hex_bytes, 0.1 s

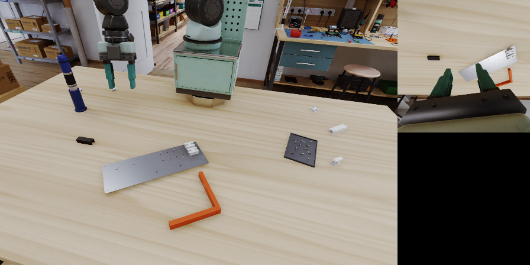R -232 289 612, 1 97 -22, 100 0 5, 54. Camera 1247, 2 61 79, 100 -3 0

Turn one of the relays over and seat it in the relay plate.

90076B81C7D57D17C475A
